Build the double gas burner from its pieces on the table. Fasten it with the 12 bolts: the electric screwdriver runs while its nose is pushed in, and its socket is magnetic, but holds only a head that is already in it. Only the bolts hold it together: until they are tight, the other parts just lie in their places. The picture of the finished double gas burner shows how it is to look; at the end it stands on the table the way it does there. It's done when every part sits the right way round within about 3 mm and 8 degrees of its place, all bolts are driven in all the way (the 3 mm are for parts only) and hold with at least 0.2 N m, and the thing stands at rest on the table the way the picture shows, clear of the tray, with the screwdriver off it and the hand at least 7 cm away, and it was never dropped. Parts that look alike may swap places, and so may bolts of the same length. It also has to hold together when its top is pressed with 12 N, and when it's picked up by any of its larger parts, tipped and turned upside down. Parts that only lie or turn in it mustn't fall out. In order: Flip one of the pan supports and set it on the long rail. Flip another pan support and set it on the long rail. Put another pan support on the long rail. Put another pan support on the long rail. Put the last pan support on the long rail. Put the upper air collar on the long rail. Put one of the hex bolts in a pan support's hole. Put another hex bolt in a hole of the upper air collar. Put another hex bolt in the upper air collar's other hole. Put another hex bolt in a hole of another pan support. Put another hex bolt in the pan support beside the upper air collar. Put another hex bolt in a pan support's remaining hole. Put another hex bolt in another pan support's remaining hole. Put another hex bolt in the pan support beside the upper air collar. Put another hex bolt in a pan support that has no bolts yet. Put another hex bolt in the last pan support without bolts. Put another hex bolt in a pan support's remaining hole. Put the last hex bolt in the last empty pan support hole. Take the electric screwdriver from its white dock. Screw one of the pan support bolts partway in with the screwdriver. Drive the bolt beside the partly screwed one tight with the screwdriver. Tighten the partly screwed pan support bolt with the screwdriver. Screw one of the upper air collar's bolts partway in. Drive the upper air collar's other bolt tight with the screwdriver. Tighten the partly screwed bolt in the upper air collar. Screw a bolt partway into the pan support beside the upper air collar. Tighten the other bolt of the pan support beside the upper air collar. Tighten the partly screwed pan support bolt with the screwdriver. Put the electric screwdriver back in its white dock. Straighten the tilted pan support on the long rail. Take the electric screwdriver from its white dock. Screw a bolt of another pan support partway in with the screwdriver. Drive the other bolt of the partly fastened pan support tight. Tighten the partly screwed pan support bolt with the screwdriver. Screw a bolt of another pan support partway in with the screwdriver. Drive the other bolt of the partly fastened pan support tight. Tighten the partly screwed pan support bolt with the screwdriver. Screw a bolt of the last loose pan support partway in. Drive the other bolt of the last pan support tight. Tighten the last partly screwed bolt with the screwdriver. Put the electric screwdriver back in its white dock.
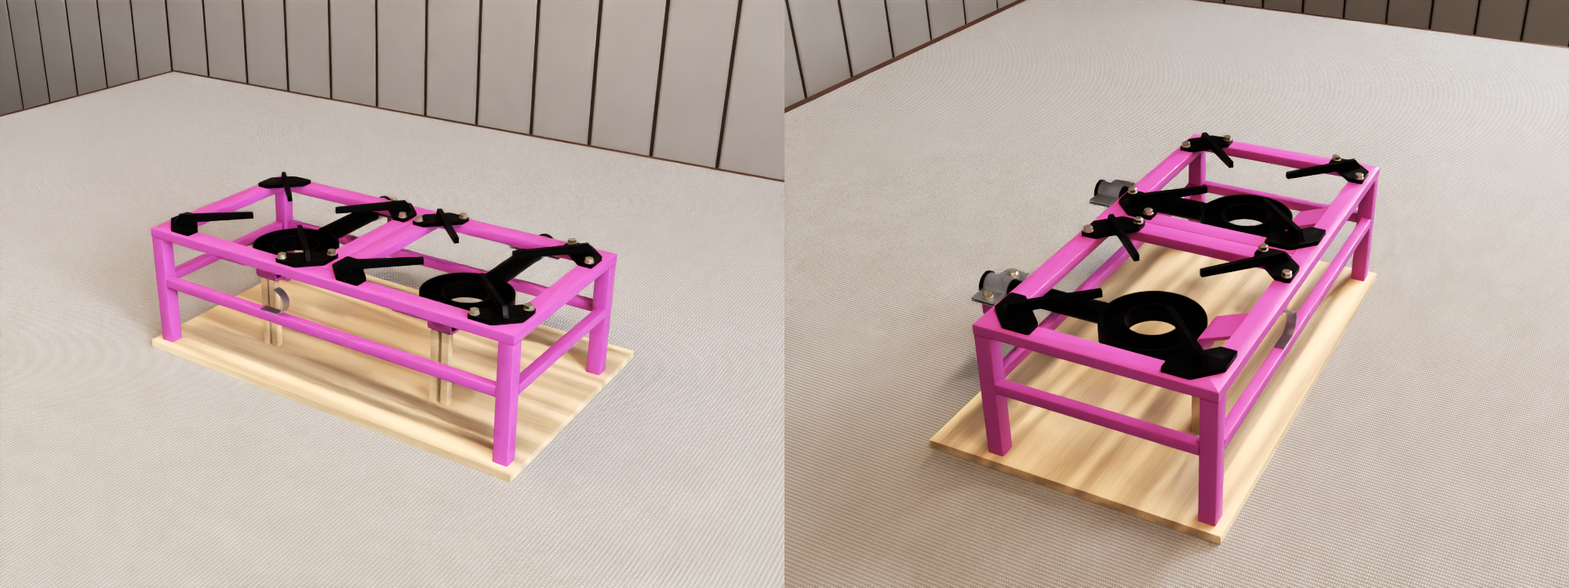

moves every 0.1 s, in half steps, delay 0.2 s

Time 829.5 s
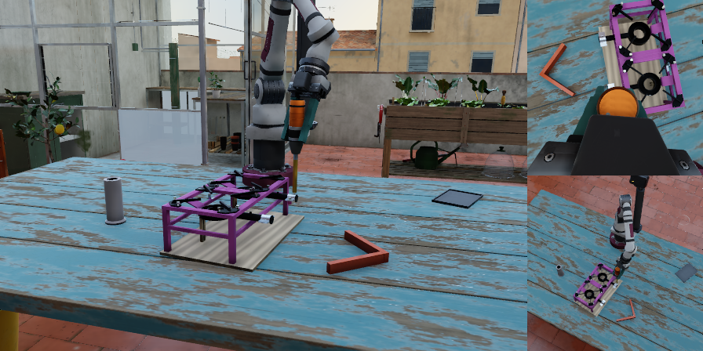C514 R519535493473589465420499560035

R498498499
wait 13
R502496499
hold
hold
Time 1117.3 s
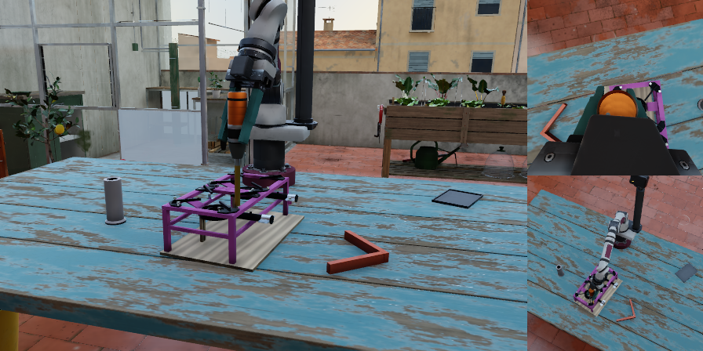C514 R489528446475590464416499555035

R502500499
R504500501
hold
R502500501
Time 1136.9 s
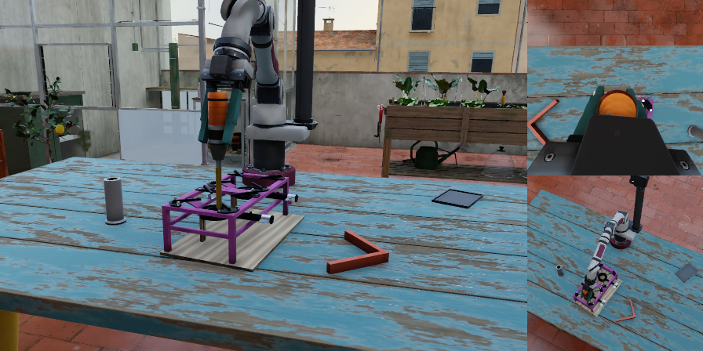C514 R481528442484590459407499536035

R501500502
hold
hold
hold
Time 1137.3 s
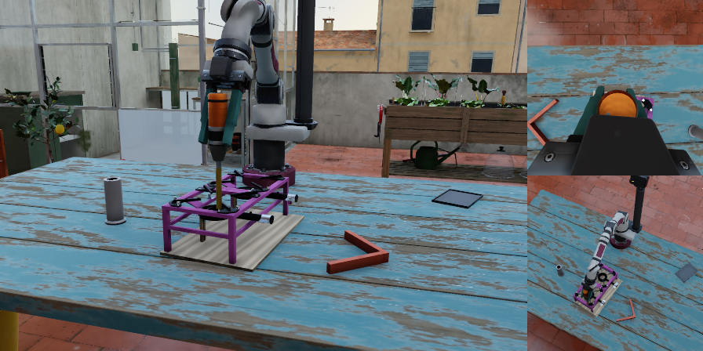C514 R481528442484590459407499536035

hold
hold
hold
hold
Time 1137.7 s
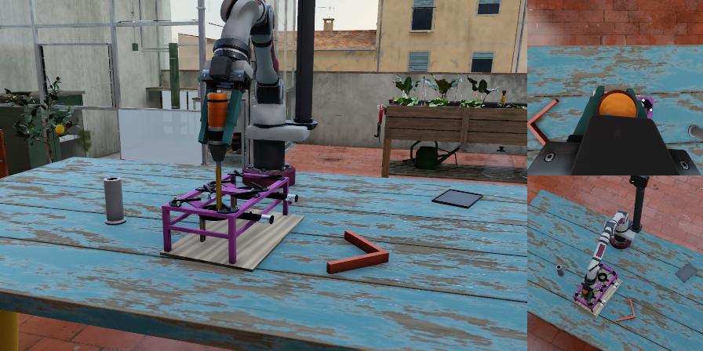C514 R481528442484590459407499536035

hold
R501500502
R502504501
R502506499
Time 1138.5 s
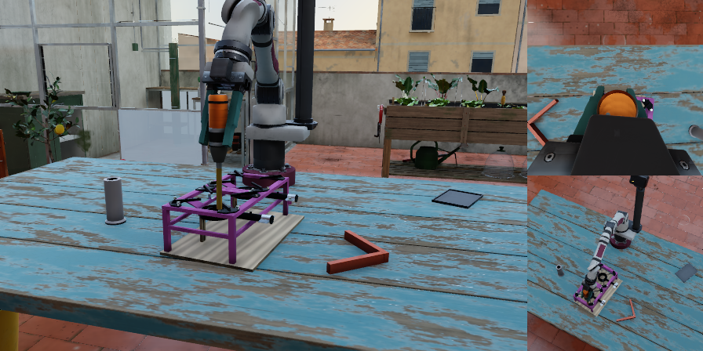C514 R482529442484590459407499536035

hold
hold
hold
hold
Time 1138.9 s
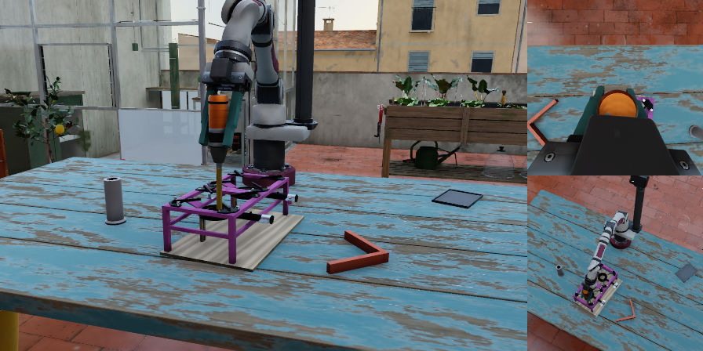C514 R482529442484590459407499536035

R500508500
hold
R500508500
hold
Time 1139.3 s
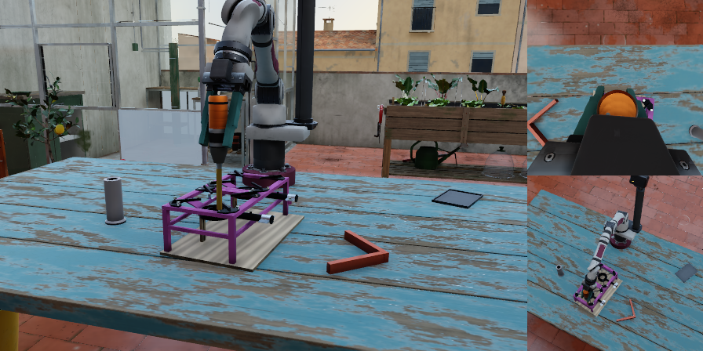C514 R482529442484590459407499536035

hold
hold
R500508500
hold
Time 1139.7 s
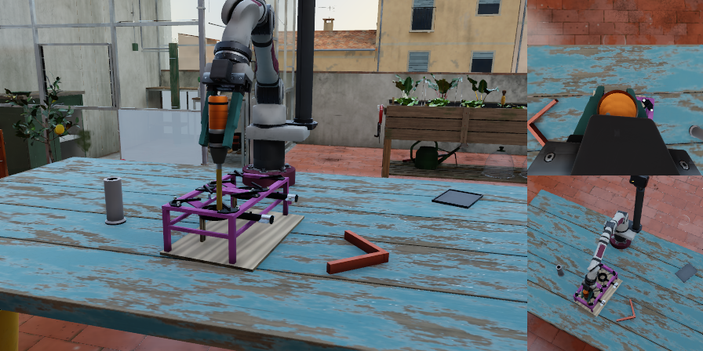C514 R482529442484590459407499536035

hold
hold
R500508500
hold
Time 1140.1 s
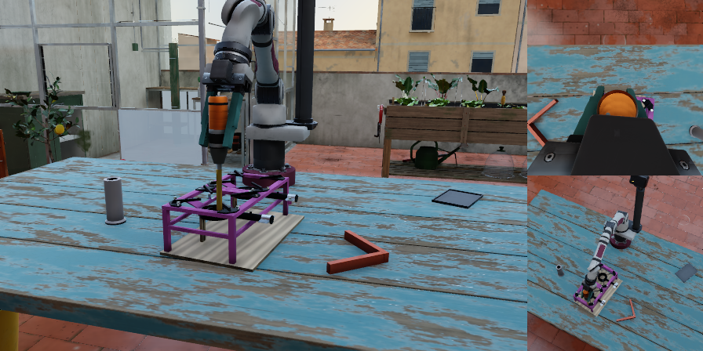C514 R482530442484590459407499536035

hold
hold
hold
hold
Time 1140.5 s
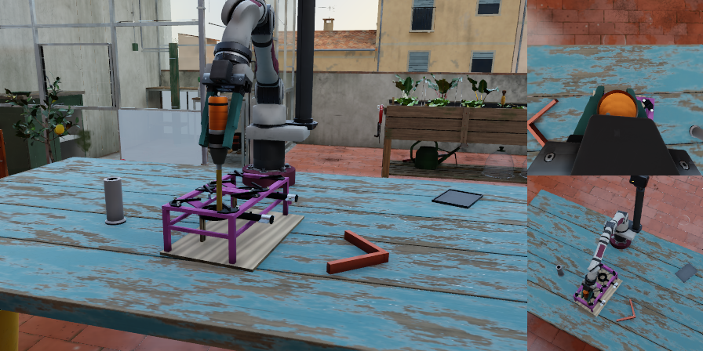C514 R482530442484590459407499536035

R501506502
hold
hold
hold
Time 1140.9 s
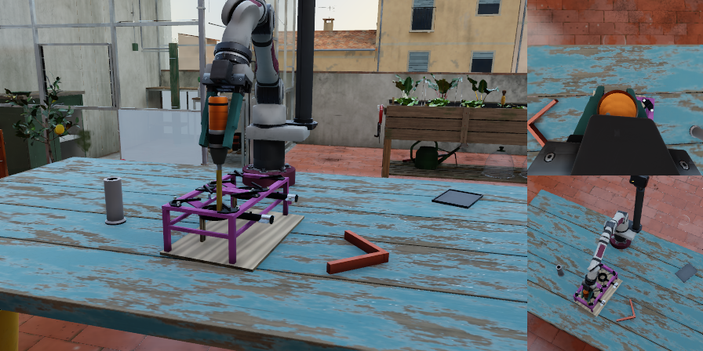C514 R482530442484590459407499536035

hold
hold
hold
R500508500
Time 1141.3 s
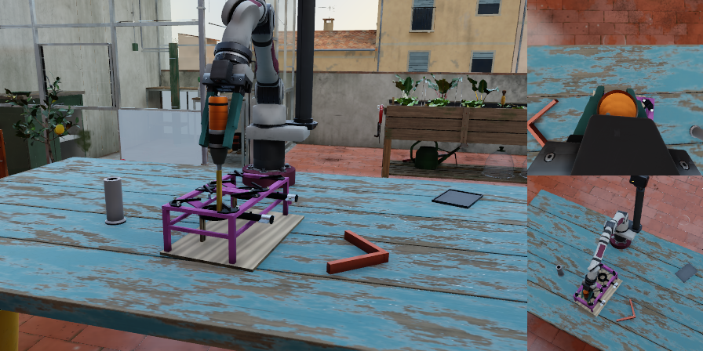C514 R482530442484590459407499536035

hold
hold
hold
hold
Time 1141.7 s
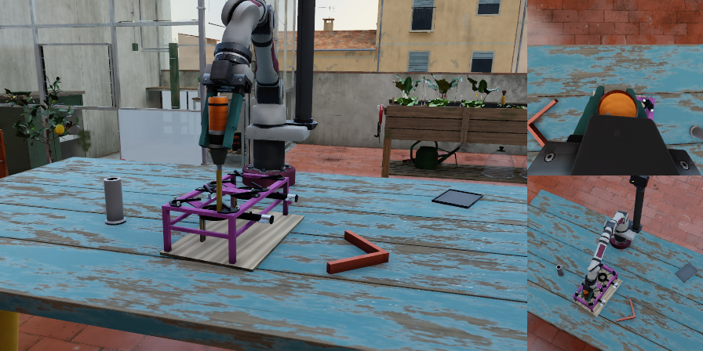C514 R482530442484590459407499536035

R499508502
R499504502
R499498502
R501492502
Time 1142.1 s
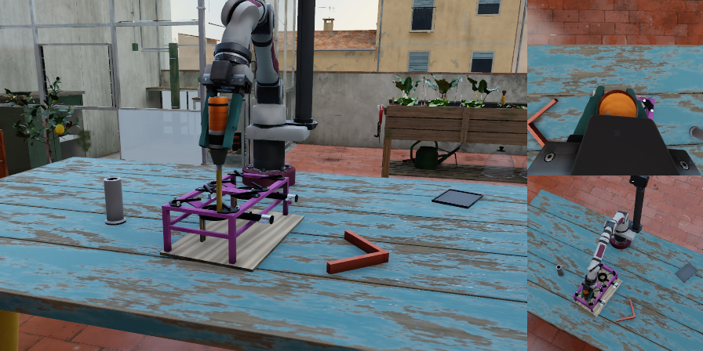C514 R482530442484590459406499535035

R500488500
R500480500
R500474500
R500478500
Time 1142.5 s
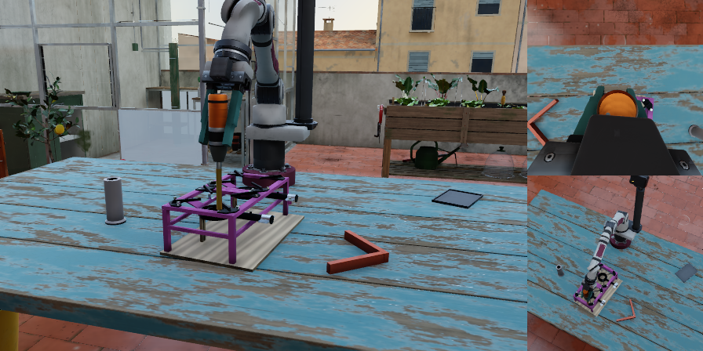C514 R481529442484590459407499536035

R500488500
hold
hold
hold
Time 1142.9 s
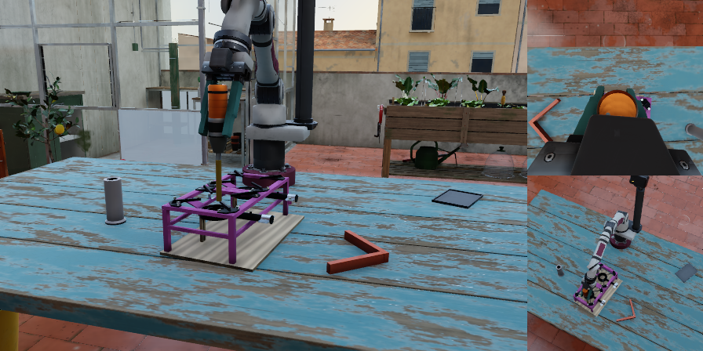C514 R481525442484590459407499536035

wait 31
R510500505
R529502513
R540506516
R535512515
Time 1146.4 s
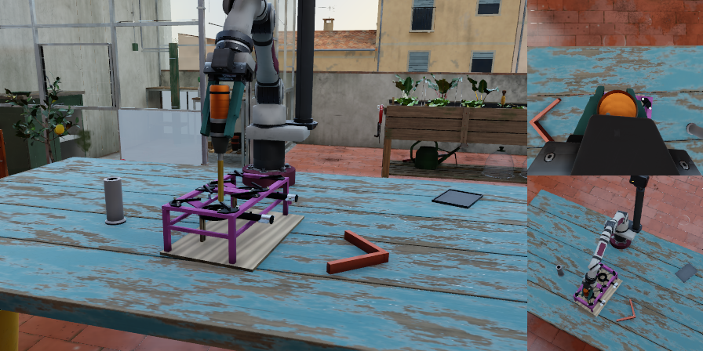C514 R483525443484590459407499536035

R524512512
R510506507
hold
R500500500
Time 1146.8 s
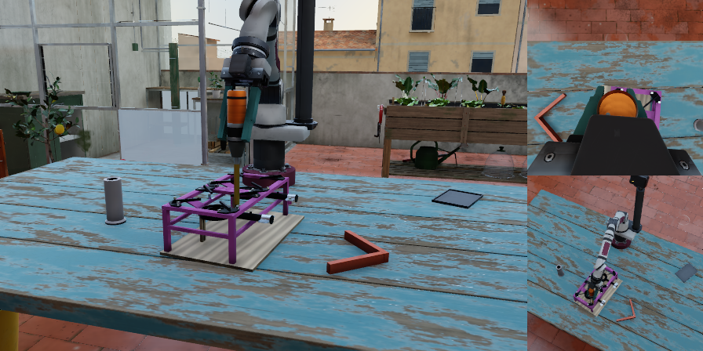C514 R490527446484590459407499536035

hold
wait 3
R501502502
R499504502
R498504501
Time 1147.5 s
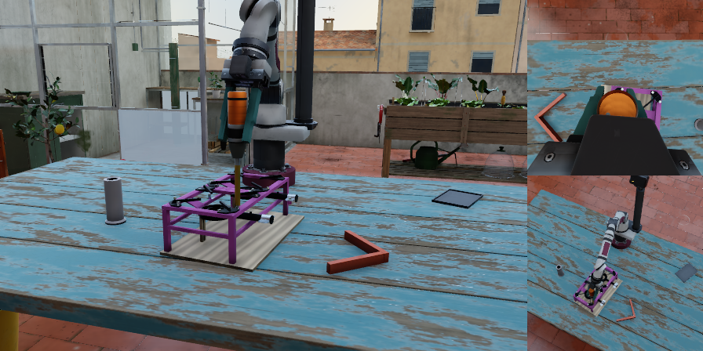C514 R490528446484590459407499536035

R500506500
R500510500
R500512500
hold
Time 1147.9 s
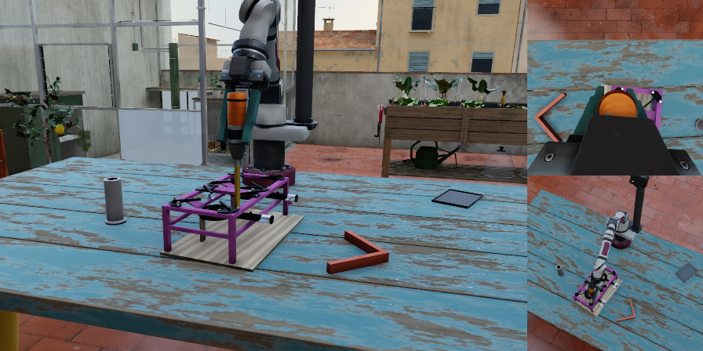C514 R490528446484590459407500536035

hold
R498506501
hold
hold
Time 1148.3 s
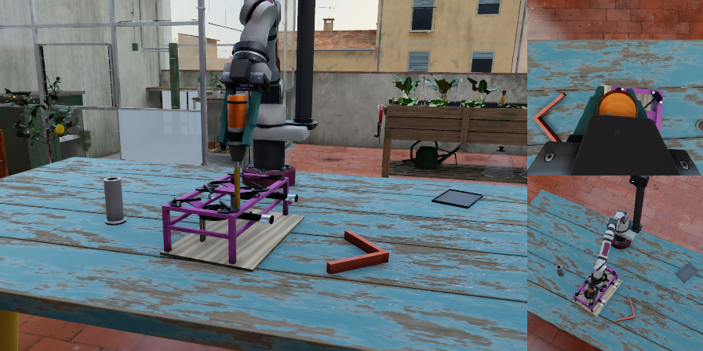C514 R490529446484590459407499536035

hold
hold
hold
hold
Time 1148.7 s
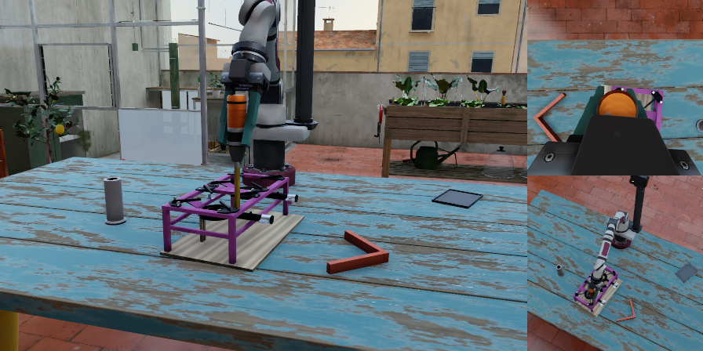C514 R489529446484590459407500536035

R500508500
hold
hold
hold
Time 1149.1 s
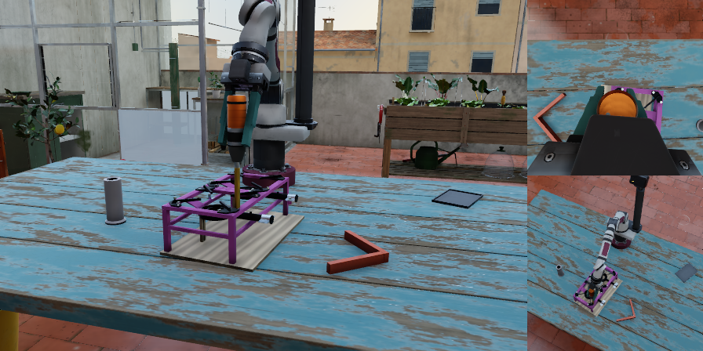C514 R489529446484590459407500536035

hold
hold
hold
hold
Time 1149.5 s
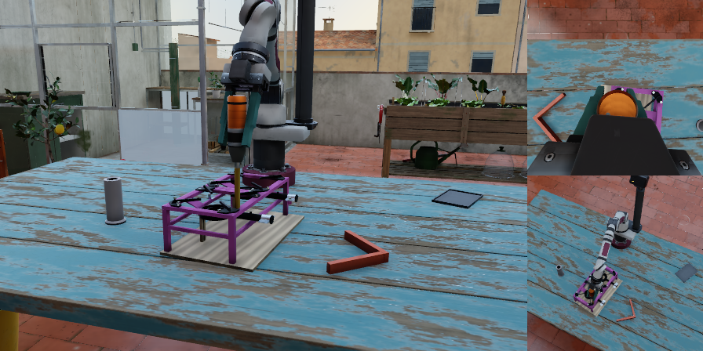C514 R490530446484590459407500536035

R500508500
hold
hold
hold
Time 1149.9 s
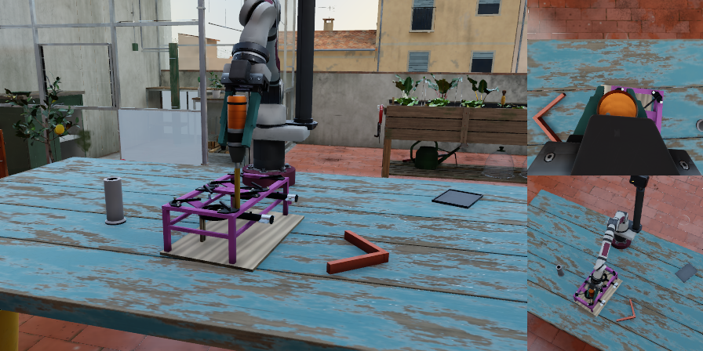C514 R490530446484590459407500536035

R501506502
hold
hold
hold
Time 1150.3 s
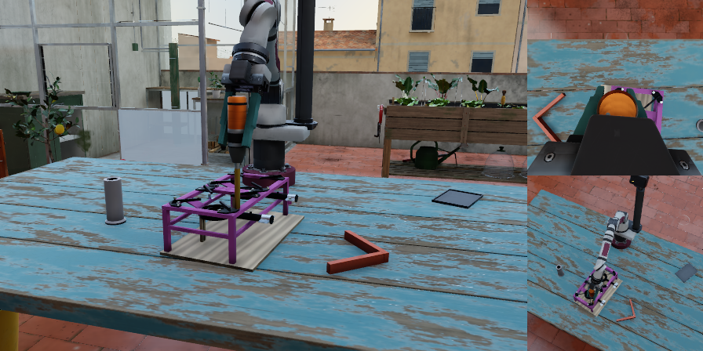C514 R490530446484590459407499536035

R498508501
hold
hold
R501506502
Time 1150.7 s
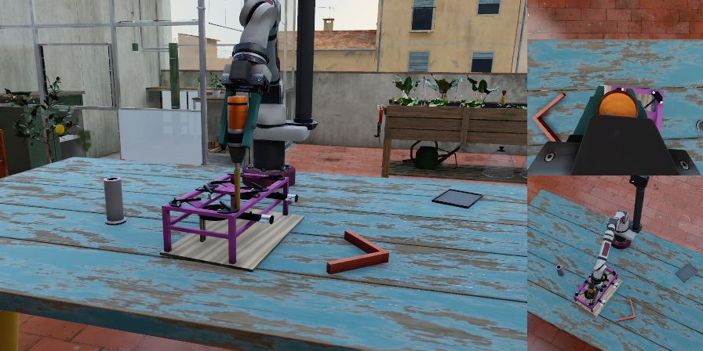C514 R490530446484590459406499535035

R501508502
hold
R500508500
hold
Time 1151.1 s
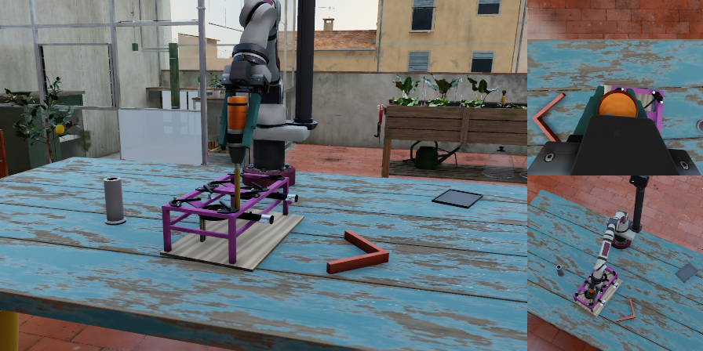C514 R490530446484590459407500536035

hold
R500502500
R498496501
R498492501
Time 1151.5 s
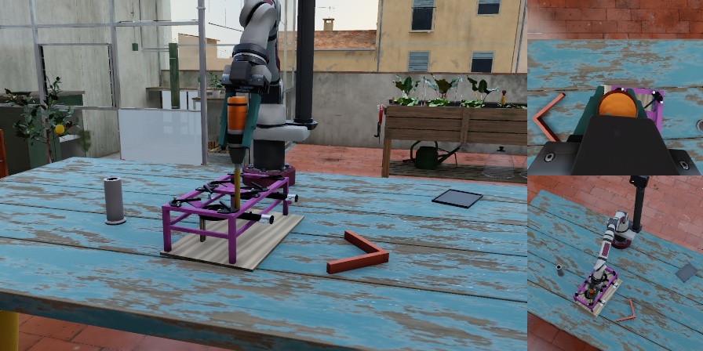C514 R490530446484590459407499536035

R500486500
R500474500
R500472500
R500482500
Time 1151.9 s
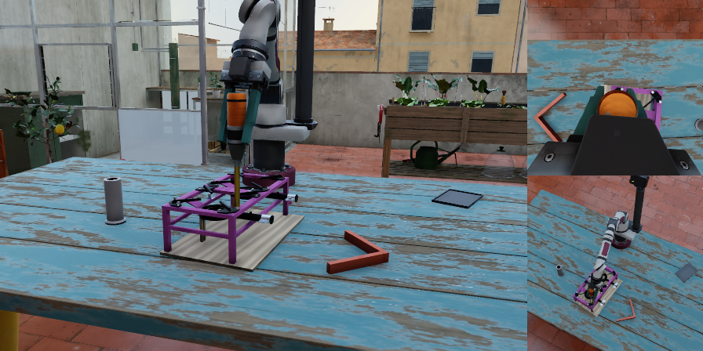C514 R489528446484590459407499536035

hold
hold
hold
hold
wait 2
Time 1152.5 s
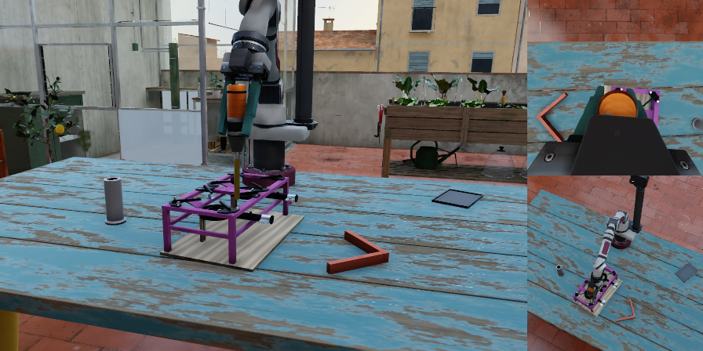C514 R489525446484590459407499536035

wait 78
R494498502500502500500
R478498504500510500500
R458496506500518500500
R440498509500524500500
R428500510500528500500
R422498510501530502500
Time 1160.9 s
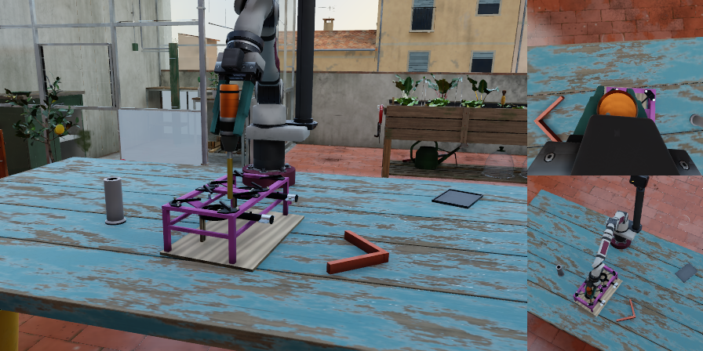C514 R484525446481590460409499542035

R422498510501532502500
R425500507498530501500
R435502506498526501500
R454506505501520502500
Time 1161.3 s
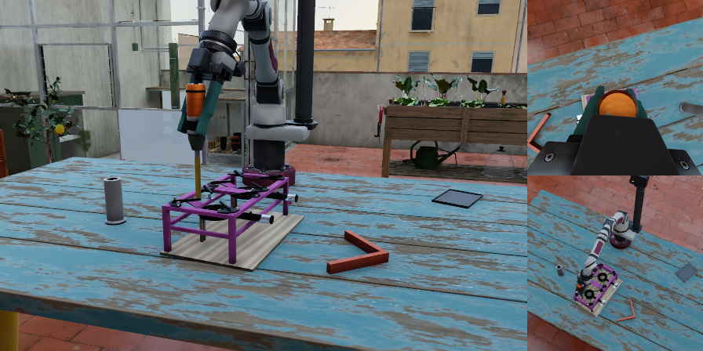C514 R468525449473590466421499561035

R472506504501514502500
hold
R498498501500502500500
hold
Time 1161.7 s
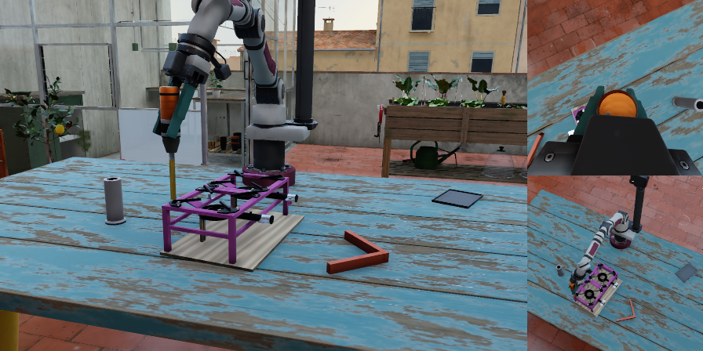C514 R457526450467590470432499573035

hold
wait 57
R501498502
R507498504
R515498508
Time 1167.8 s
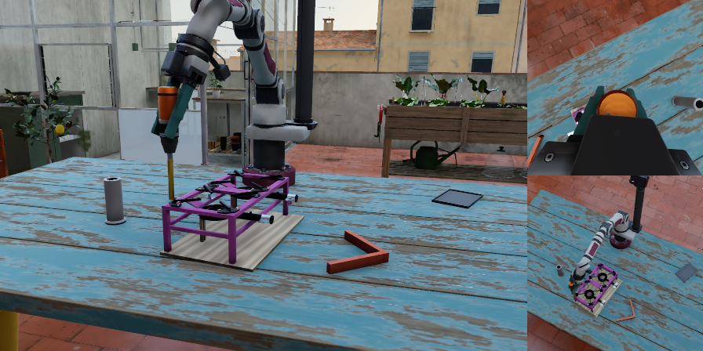C514 R457526450467590471432499574035

R517500508
R512502505
R505502503
R502504501
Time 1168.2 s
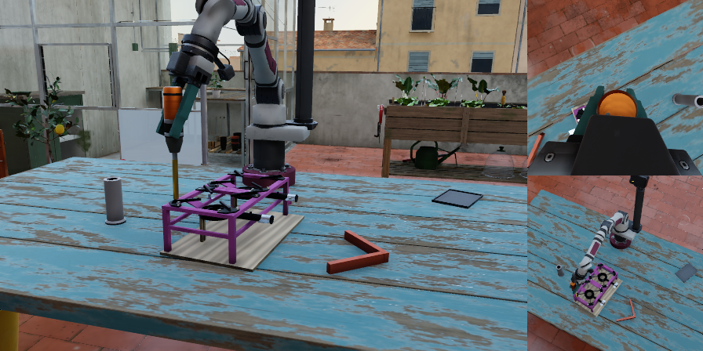C514 R459526451467590471432499574035

hold
hold
hold
hold
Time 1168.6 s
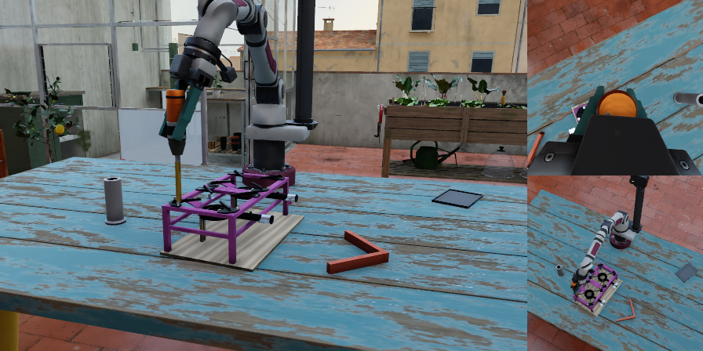C514 R460527451467590471432499574035

hold
hold
R499498502
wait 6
R502498501
hold
hold
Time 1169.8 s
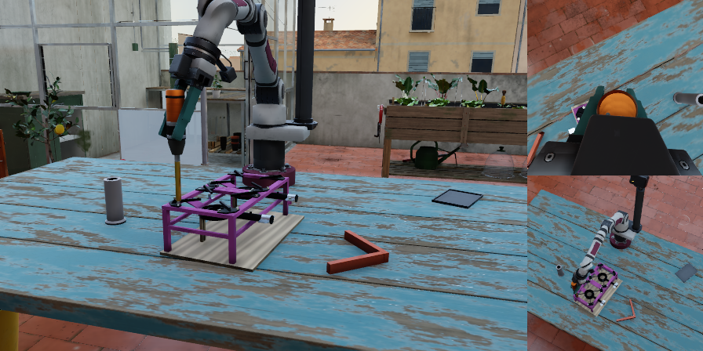C514 R460527452467590471432499574035

hold
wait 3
R499498498
hold
R502498499
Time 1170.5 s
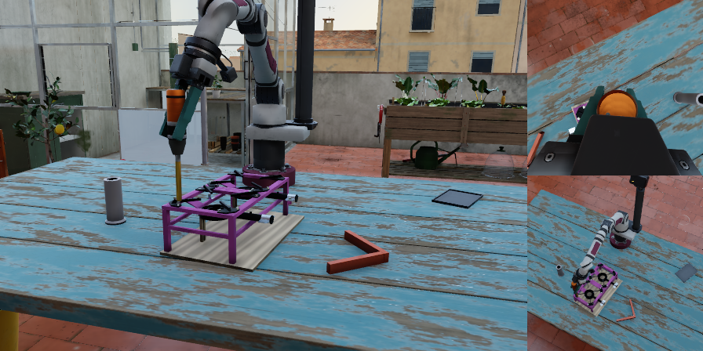C514 R460527452467590471432499574035

hold
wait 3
R498498501
hold
hold
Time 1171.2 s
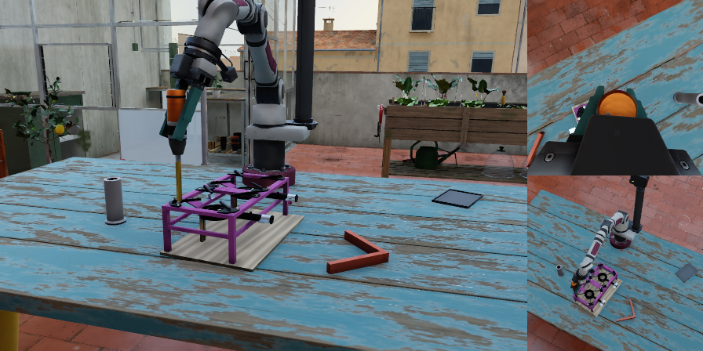C514 R460527451467590471432499574035

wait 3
R501500502
R501502502
R500504500
R500504500
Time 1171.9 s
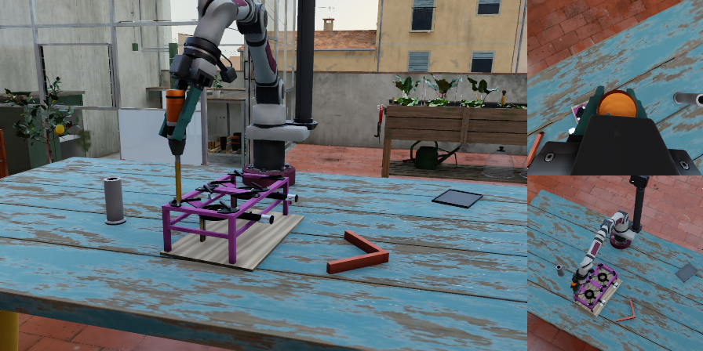C514 R460527452467590471432499574035

hold
R500500500
hold
R498500501
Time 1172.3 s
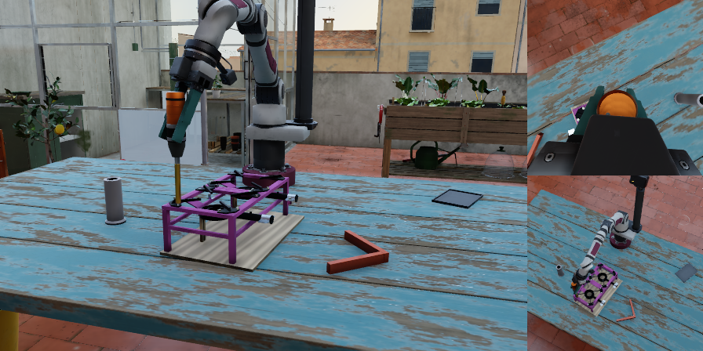C514 R460528451467590470432499574035

hold
hold
hold
hold
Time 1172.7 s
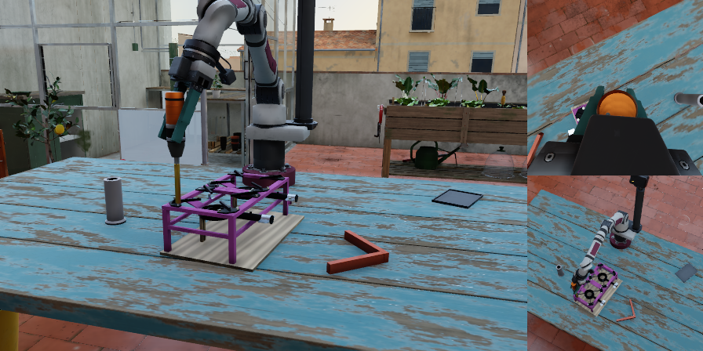C514 R460528451467590471432499574035

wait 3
R501504502
R501506502
R499510502
R498510501
R498508501
hold
